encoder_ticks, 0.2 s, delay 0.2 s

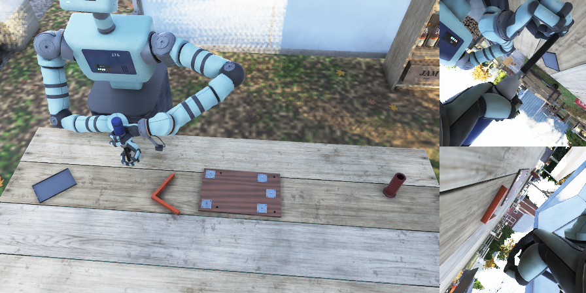R joints 38 8 -63 104 -27 -62 7, 470 117 872, 98 -11 -19, 14 98 14, 0, tips 14 34 91, 16 42 91, 6 37 58. L joints 77 81 -77 119 12 26 -35, 495 92 1029, 75 -65 -6, 66 75 11, 0, tips 30 -55 86, 16 -30 60, 4 -28 60. Torso joints 204. Base. Camera 1201 517 1905, -63 -5 -77, -7 100 0
2481,2143,1328,3231,1737,1339,2132,0,14,34,91,16,42,91,6,37,58,2928,2964,1167,3406,2183,2349,1647,0,30,-55,86,16,-30,60,4,-28,60,204,0,0,2048

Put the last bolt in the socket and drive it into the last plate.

2479,2152,1327,3245,1754,1332,2118,0,15,36,89,16,42,90,6,37,58,2937,2973,1159,3407,2177,2355,1658,0,28,-63,80,18,-37,43,5,-38,48,204,0,0,2048
